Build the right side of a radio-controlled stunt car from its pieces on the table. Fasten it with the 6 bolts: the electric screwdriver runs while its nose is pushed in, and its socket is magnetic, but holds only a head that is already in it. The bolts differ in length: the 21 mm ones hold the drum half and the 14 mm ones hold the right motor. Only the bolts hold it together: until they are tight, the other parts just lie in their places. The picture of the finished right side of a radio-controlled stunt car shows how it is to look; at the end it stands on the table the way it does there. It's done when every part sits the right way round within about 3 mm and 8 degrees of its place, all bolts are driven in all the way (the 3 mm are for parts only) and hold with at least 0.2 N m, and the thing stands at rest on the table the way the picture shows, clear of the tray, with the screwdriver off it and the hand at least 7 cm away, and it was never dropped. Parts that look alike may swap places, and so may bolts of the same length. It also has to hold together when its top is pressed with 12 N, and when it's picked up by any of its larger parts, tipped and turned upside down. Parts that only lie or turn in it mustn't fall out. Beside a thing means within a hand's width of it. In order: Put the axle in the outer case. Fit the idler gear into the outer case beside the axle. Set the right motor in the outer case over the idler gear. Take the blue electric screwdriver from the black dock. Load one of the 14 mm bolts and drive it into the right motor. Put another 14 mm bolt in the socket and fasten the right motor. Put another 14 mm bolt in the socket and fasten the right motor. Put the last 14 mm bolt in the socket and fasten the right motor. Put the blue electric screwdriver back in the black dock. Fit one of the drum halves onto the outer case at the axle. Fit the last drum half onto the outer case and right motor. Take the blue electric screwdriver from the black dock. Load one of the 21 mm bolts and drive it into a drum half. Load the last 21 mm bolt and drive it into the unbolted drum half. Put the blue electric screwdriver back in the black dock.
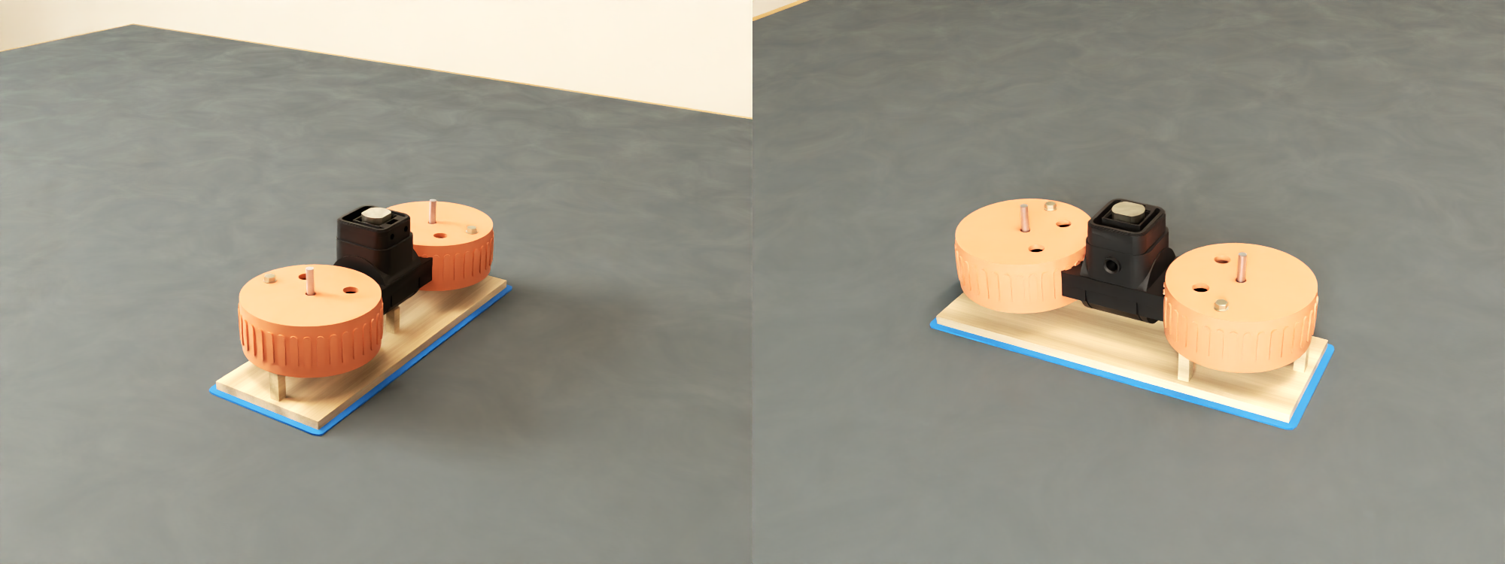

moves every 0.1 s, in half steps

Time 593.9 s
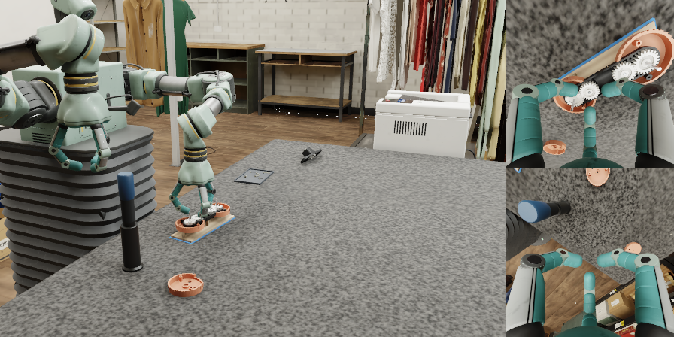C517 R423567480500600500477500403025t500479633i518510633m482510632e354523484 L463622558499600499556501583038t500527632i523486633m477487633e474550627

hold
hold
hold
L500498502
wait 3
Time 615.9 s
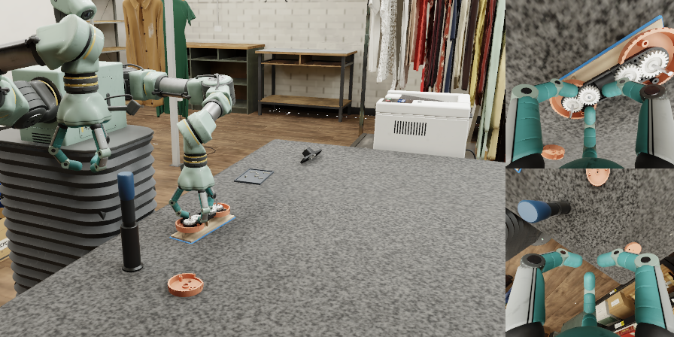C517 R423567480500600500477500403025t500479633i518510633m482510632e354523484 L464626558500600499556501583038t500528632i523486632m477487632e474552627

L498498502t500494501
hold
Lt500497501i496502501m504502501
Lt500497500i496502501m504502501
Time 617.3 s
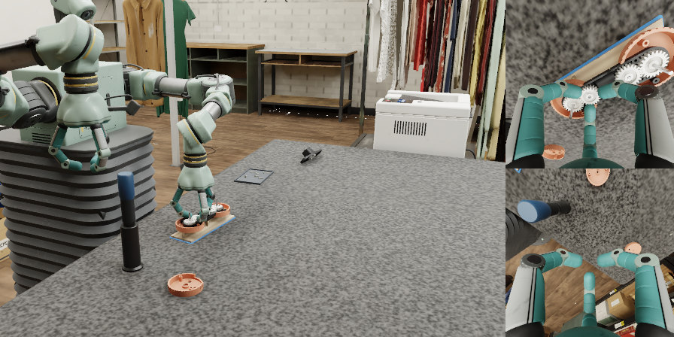C517 R423567480500600500477500403025t500479633i518510633m482510632e354523484 L463626558500600499556501583026t500521632i519489632m482490632e474552627

hold
hold
hold
hold
hold
hold
Li497502498
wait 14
Li497503498
hold
hold
Lt500499500
hold
hold
hold
hold
hold
hold
hold
hold
L498498504500496500500
L498498504500494500500
L498498502500490500500i496503497
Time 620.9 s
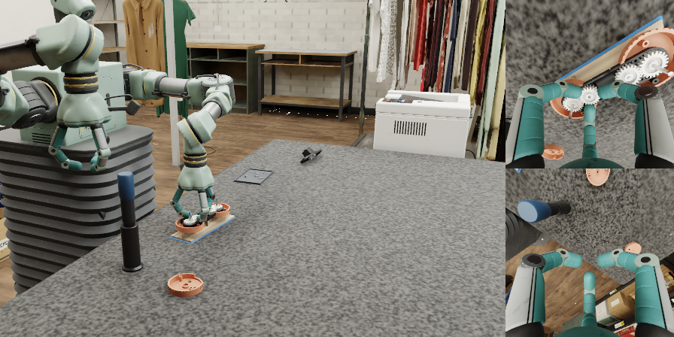C517 R423567480500600500477500403025t500479633i518510633m482510632e354523484 L463626558500600500555501584026t500521632i519490632m482489632e474552627

L498498502500488500500
L498498502500486500500
L498498502500488500500
Li496502498
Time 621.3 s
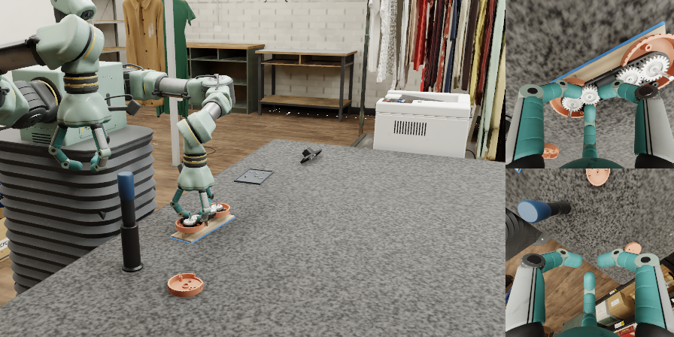C517 R423567480500600500477500403025t500479633i518510633m482510632e354523484 L463626558500600500549500587026t500521633i519490632m482489632e474552627

hold
L498498504498498500500
hold
hold
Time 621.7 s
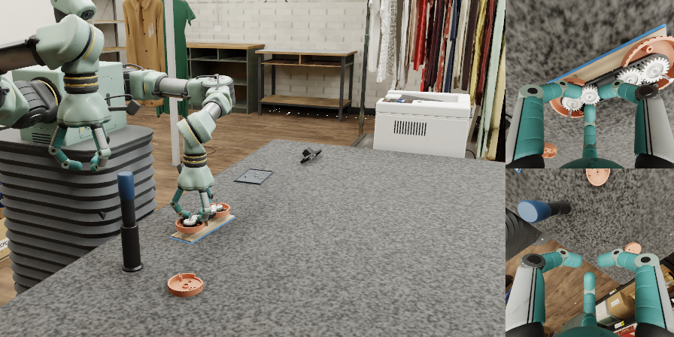C517 R423567480500600500477500403025t500479633i518510633m482510632e354523484 L463626558500600499547501588026t500521633i519490632m482489632e474552627

hold
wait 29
Lm503503498
hold
hold
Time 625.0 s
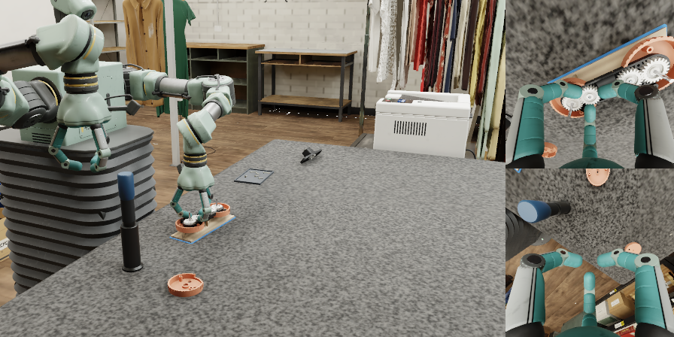C517 R423567480500600500477500403025t500479633i518510633m482510632e354523484 L463626558500600499547501588026t500521633i519490632m482490632e474552627

Lt500499500i498501499m502501499
Lt500499500i501500500m501500500
Lt500502500i501499500m499499500
Lt500503500i503499500m497498500
Lt500505500i504498500m496498500
Lt500504500m496498500
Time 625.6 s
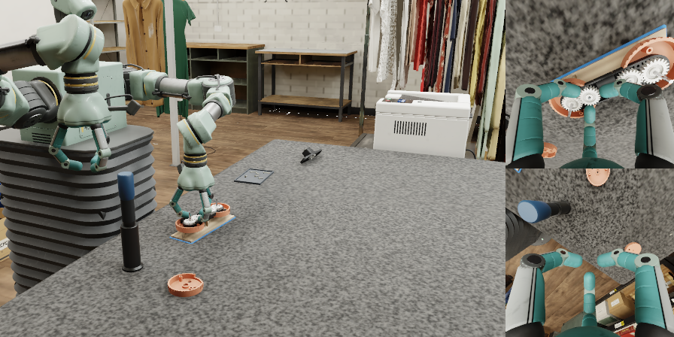C517 R423567480500600500477500403025t500479633i518510633m482510632e354523484 L463626558500600499547501588033t500525633i521488632m479488632e474552627

Lt500503500i503498500
Lt500502500
hold
hold
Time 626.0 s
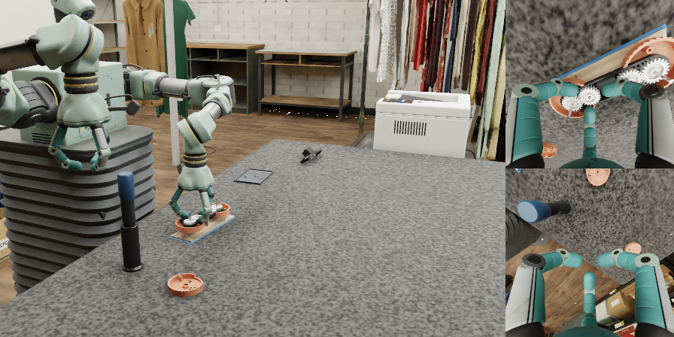C517 R423567480500600500477500403025t500479633i518510633m482510632e354523484 L463626558500600499547501588038t500527633i524487632m477487632e474552627

L500496502
L500494502
L500488502
L498480502i500499501
L498466502m499500501
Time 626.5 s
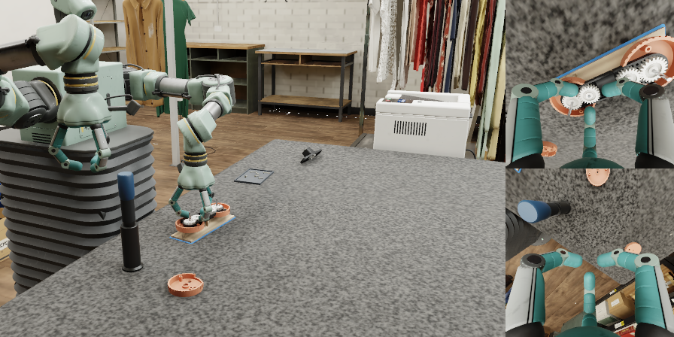C517 R423567480500600500477500403025t500479633i518510633m482510632e354523484 L464625558500600499547501588038t500528633i524487632m477487632e474552627

L498450502
L500440502
L500436502
L498442504
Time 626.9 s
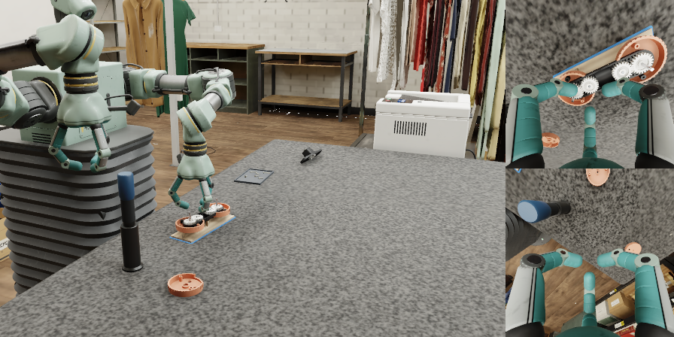C517 R423567480500600500477500403025t500479633i518510633m482510632e354523484 L464617558500600499547501588039t500528633i524486633m476487633e474547628

L498454504
L498470504
L498482504
hold
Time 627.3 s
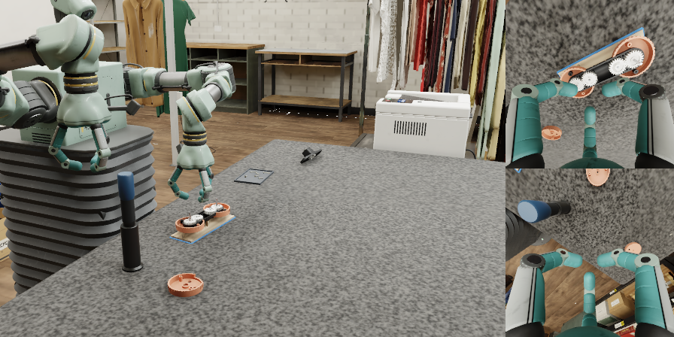C517 R423567480500600500477500403025t500479633i518510633m482510632e354523484 L464611558500600499547501588039t500528633i524486633m476487633e474543628

hold
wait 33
L498500502
L498504502
L498512502500504500500
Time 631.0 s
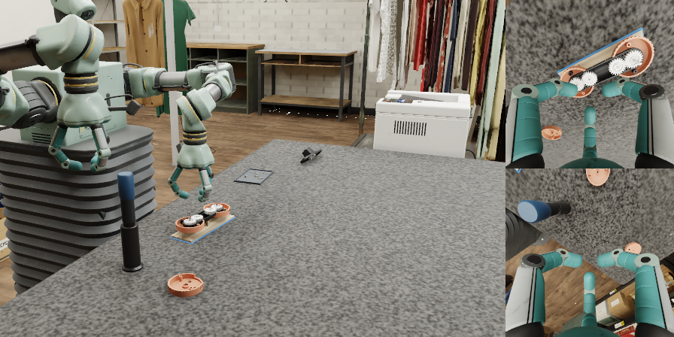C517 R423567480500600500477500403025t500479633i518510633m482510632e354523484 L464611558500600499547501588039t500528633i524486633m476487633e474543628

L498522500500508500500
L498534500500512500500
L498544500500512500500
L500550502500512500500
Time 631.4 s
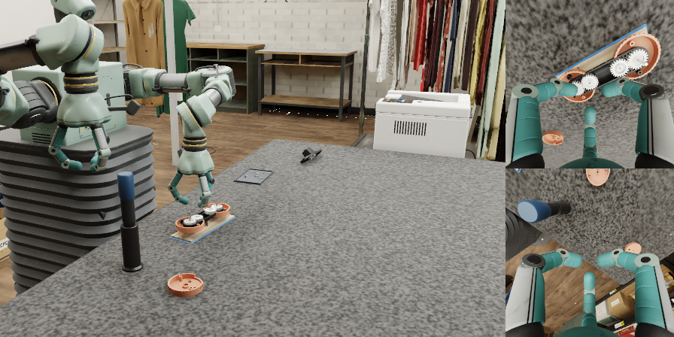C517 R423567480500600500477500403025t500479633i518510633m482510632e354523484 L463616558499600499551501586039t500528633i524486633m476487633e474546627

L500546502500510500500
L498538502500508500500
L498524502
L498514502
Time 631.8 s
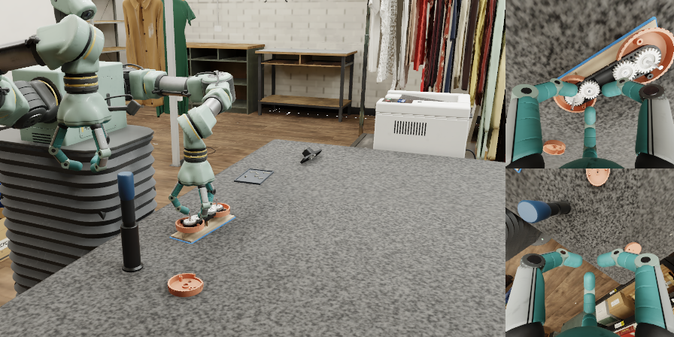C517 R423567480500600500477500403025t500479633i518510633m482510632e354523484 L464623558499600500556501583039t500528633i524486633m476487633e474550627

hold
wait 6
L498498502
L498500502
hold
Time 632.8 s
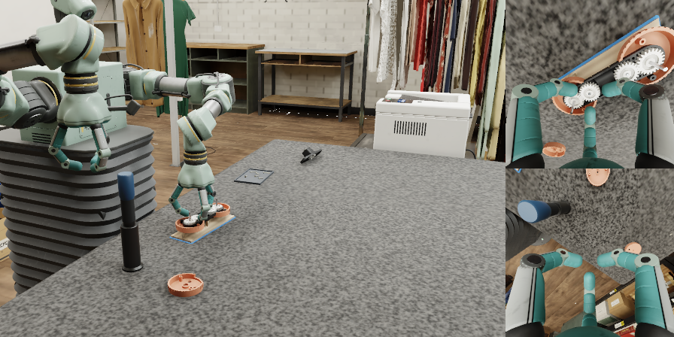C517 R423567480500600500477500403025t500479633i518510633m482510632e354523484 L464624558499600500556501583039t500528633i524486633m476487633e474551627

L498502502
hold
L498502502
L498502502
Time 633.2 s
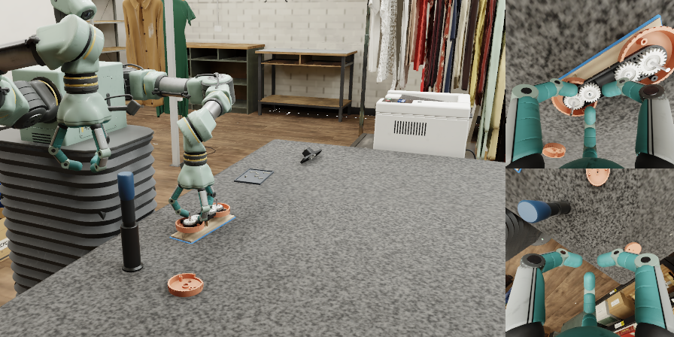C517 R423567480500600500477500403025t500479633i518510633m482510632e354523484 L463624558499600500556501583039t500528633i524486633m476487633e474551627

L498504502
hold
L500502502
L500502504
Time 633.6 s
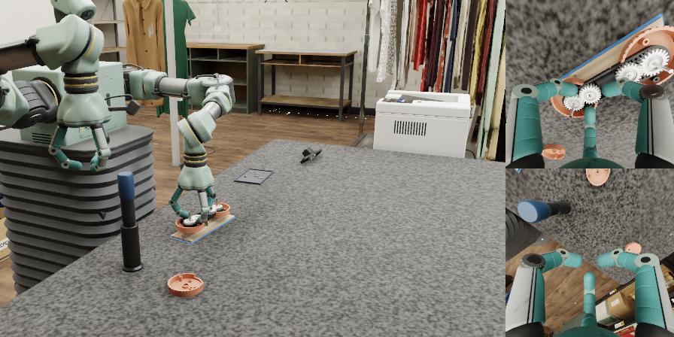C517 R423567480500600500477500403025t500479633i518510633m482510632e354523484 L463625558499600500556501583039t500528633i524486633m476487633e474552626

L498502504
L498502504
L498498502
hold
Li500501500m500499500
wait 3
Lt500495500i496503500m504502500
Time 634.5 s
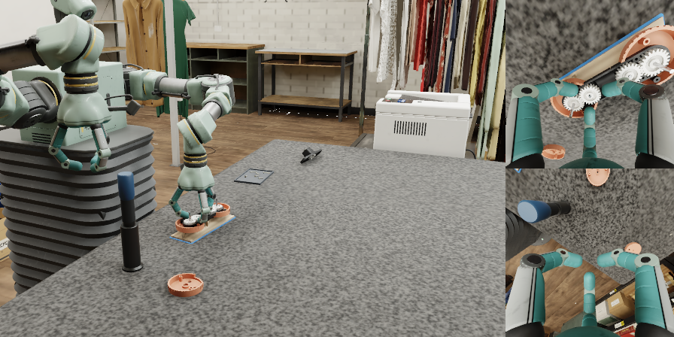C517 R423567480500600500477500403025t500479633i518510633m482510632e354523484 L463625558499600499556501583039t500528633i524487633m476486633e474552626

L500498504m504503500
Lt500495500i495502500m504503500
Lt500497500i495502500m504503500
Lt500497500i495502500m504502500
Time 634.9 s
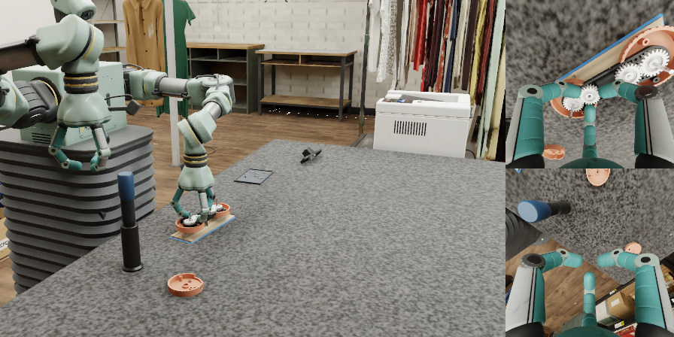C517 R423567480500600500477500403025t500479633i518510633m482510632e354523484 L464625558499600500556501583027t500522633i519489633m481489633e474552627

Lt500502500i500500499m504502500
Lt500501500i499501500m501500500
Lt500499499i496502498m503501498
Li495503498m503502498
hold
Lt500498499
hold
hold
hold
hold
hold
hold
hold
Lm503501498
Li495502497
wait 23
Lt500499500
hold
hold
L498498502
L498498502500496498500i494502497
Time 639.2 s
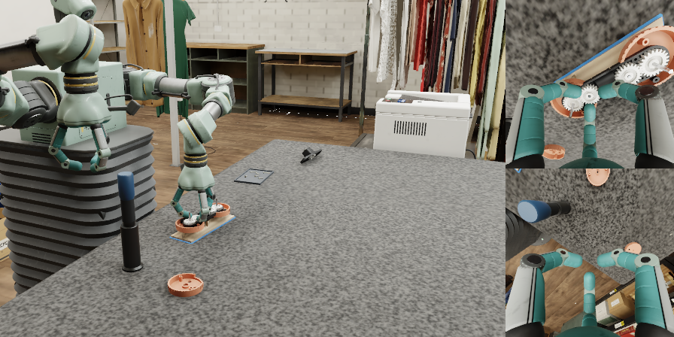C517 R423567480500600500477500403025t500479633i518510633m482510632e354523484 L464625558499600500556501583026t500522632i519489633m483490632e474552627

L498498502500492500500
L498498502500488500500
L498498502500486500500
L498496502500486500500
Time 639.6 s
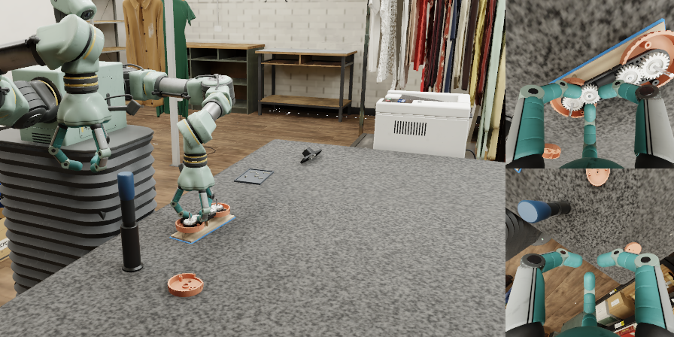C517 R423567480500600500477500403025t500479633i518510633m482510632e354523484 L464625558500600500551500586026t500522632i518489633m483490632e474552626

L498496502500488500500
L498496502500490500500
hold
hold
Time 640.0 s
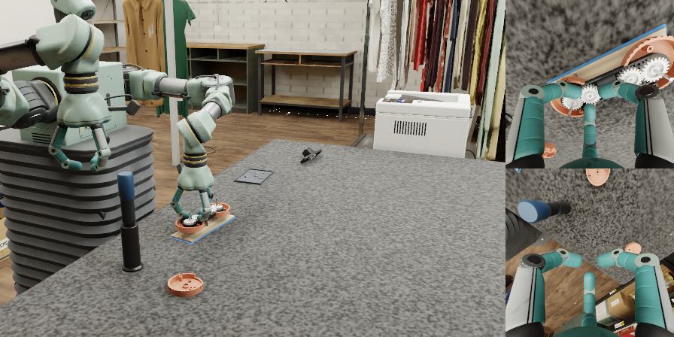C517 R423567480500600500477500403025t500479633i518510633m482510632e354523484 L463625558500600500546500589026t500522633i518489633m483490632e474552626

hold
Li495503497
hold
hold
hold
Lt500498499m503500499
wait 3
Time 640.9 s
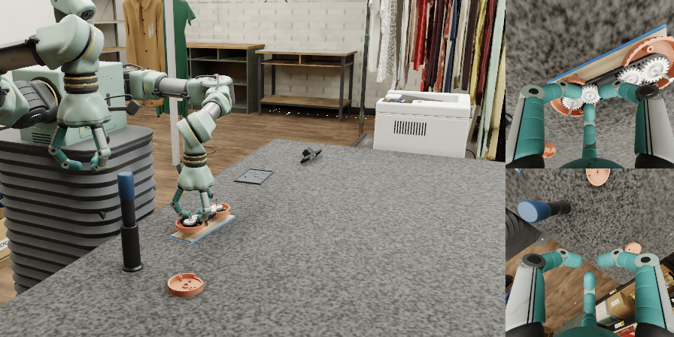C517 R423567480500600500477500403025t500479633i518510633m482510632e354523484 L463625558500600500546500589026t500522633i518489633m483489632e473552626

hold
Lm502502500
hold
hold
Lm502502499
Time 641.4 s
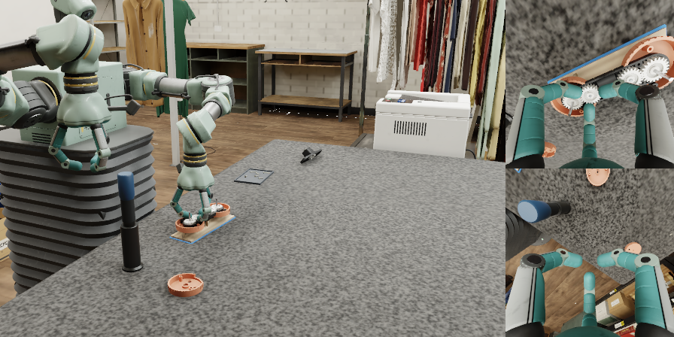C517 R423567480500600500477500403025t500479633i518510633m482510632e354523484 L463625558500600500546500589026t500522633i518489633m483490632e473552626

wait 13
Li496503497m501503499
hold
hold
hold
hold
hold
hold
hold
L498498504500502500500
L498500504500504500500t500497498
L498500504500506500500
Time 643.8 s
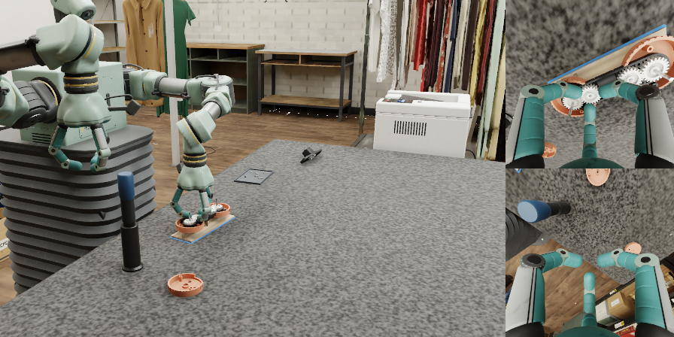C517 R423567480500600500477500403025t500479633i518510633m482510632e354523484 L463625558500600500546500589026t500523633i518489633m483490632e473552626

L500500502500508500500
L498500502500510500500t500498499
hold
L498498502500506500500
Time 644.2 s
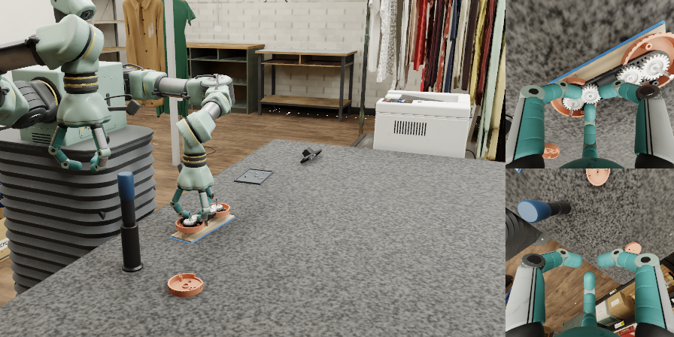C517 R423567480500600500477500403025t500479633i518510633m482510632e354523484 L463625558500600500550500586026t500523632i518489632m483490632e473552626

Li497503498
hold
hold
hold
Lt500497498
